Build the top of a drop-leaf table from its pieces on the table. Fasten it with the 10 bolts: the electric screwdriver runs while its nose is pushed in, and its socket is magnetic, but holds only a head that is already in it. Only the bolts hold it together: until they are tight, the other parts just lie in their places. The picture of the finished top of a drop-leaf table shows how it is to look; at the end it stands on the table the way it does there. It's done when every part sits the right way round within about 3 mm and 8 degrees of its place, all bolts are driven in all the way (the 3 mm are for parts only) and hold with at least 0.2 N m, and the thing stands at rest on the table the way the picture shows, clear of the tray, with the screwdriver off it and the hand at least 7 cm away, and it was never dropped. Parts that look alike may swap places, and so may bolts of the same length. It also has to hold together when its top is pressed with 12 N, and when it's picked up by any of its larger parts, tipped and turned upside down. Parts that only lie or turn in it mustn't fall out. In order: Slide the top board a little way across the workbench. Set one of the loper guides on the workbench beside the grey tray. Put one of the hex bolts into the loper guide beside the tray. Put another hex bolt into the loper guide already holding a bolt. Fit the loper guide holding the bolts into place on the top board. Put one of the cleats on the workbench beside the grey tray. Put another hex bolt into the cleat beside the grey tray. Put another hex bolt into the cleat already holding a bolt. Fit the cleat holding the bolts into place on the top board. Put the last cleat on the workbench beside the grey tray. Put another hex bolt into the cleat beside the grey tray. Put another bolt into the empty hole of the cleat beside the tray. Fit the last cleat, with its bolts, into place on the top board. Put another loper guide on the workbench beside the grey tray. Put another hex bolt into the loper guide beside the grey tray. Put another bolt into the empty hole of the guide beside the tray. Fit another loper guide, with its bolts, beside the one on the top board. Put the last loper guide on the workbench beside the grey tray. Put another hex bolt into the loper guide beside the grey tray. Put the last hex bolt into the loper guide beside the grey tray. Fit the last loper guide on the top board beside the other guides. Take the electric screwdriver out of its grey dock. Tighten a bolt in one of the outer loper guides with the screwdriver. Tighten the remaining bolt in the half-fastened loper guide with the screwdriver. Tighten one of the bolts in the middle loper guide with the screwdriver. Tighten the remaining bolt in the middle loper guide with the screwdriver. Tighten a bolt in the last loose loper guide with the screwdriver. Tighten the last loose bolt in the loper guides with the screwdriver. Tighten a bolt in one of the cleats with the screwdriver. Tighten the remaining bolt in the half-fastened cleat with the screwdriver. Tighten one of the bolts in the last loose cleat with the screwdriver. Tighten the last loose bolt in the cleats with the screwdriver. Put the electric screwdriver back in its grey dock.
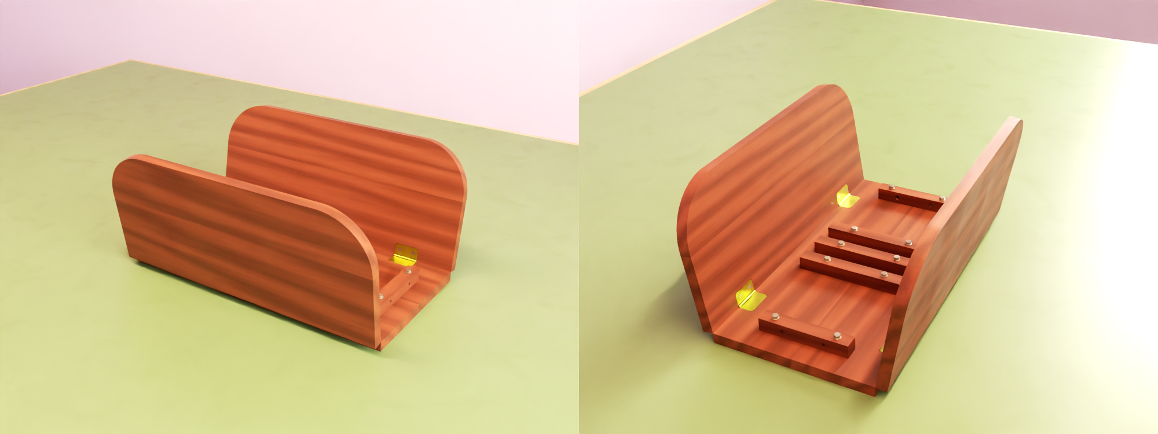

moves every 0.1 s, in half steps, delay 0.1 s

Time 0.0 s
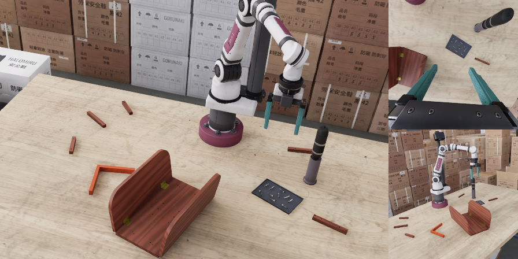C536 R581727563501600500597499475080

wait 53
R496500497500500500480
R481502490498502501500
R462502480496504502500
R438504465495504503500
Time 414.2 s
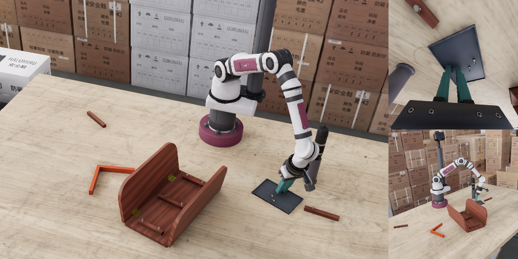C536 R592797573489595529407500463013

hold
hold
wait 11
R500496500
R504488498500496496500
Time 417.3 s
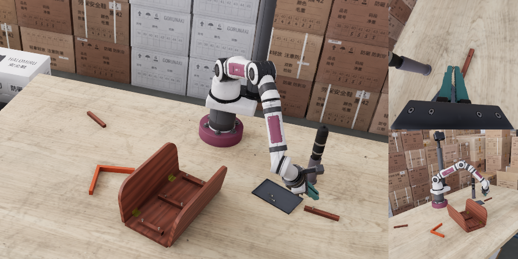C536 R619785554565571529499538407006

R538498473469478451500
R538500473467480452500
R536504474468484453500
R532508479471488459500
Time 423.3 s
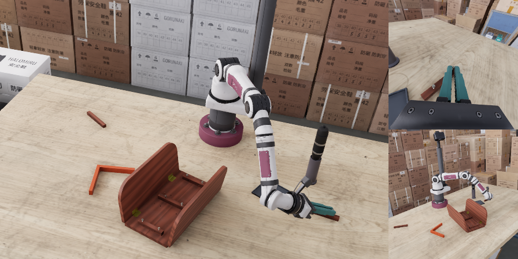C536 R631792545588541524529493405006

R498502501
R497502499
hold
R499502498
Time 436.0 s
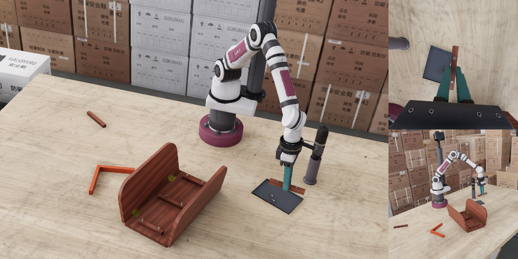C536 R587771550509600496458500409012

R398452509502504504500
R396452508502504504500
R396454508502504504500
R396456508502504504500
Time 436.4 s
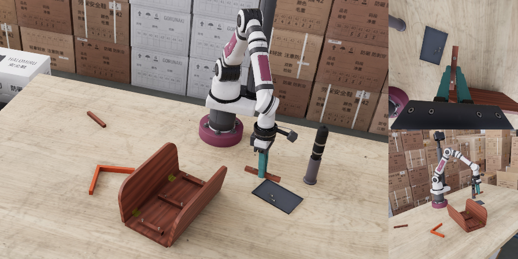C536 R566761551509600495456500410012

R393458508502504504500
R391462509501504502500
R389466509501506502500
R390472507
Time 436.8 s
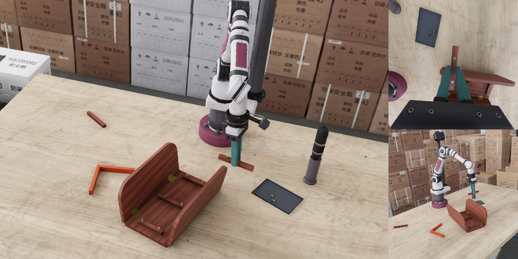C536 R545752553509600495453500412012

R388480508502504504500
R393492508502504504500
R400510508501504502500
R414534505499504503500
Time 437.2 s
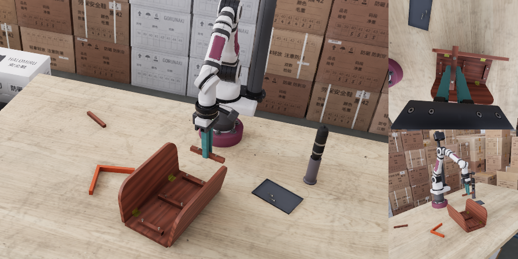C536 R525748554508600495451500413012

R432560505
R452582503
R470600500
R484608500501502502500
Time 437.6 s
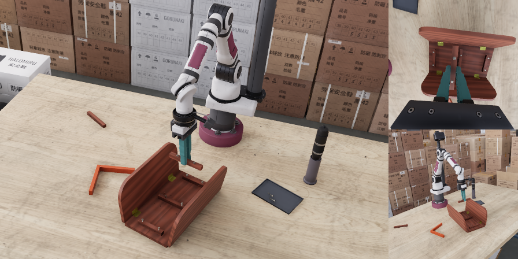C536 R508759556508600495449500414012

R492608502
R496602502
R498586501
R498566501
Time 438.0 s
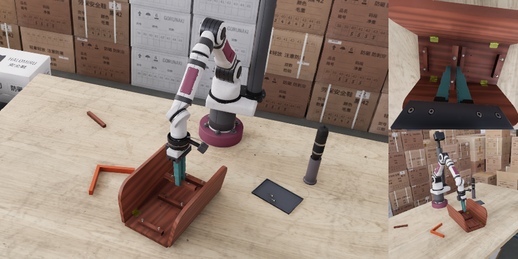C536 R506780556508600496448501414012

R499544498
R499526498498500501500
R500516500
R500508500
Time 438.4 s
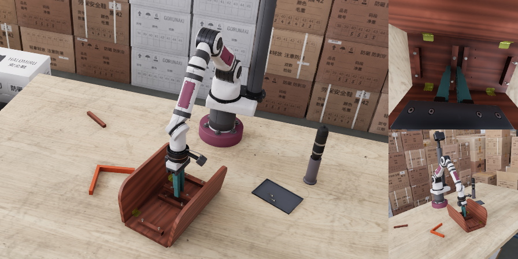C536 R506791556507600496448500415012

R500504500
hold
hold
hold
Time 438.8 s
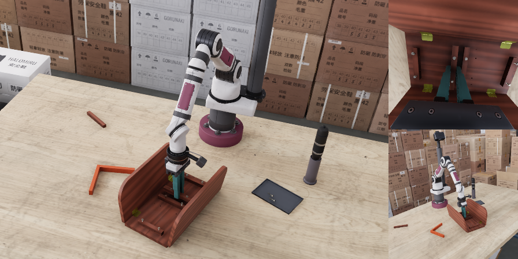C536 R506792556507600495448500414012

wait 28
R500504500
R498508501
R498508501
R500506500
R499506498
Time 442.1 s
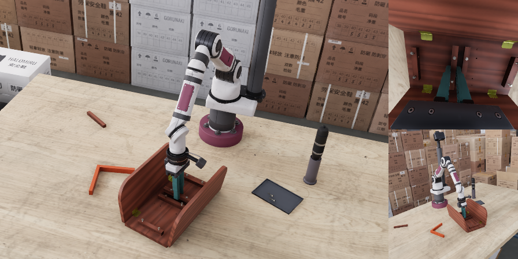C536 R505793556507600495448500414012

hold
R502502499
R504502500
R504502503
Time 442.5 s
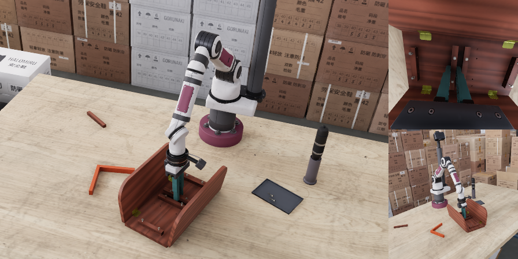C536 R505794555507600495448500414012

hold
R499500503
R497500504
R496500502
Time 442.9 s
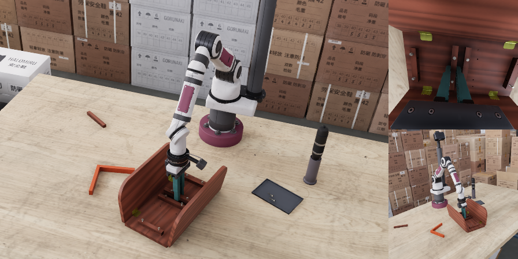C536 R506794556507600495448500414012

hold
R499500498
hold
R501502497
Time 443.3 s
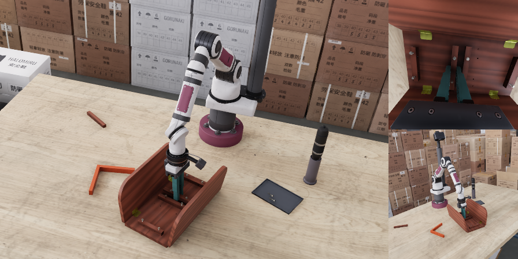C536 R505794556507600495448500414012

hold
R502500499
R502500499
R503500501
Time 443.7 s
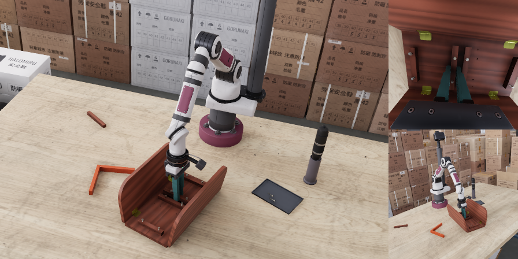C536 R506795556507600495448500414012

R501500502
R498500501
R498502501
R498504501
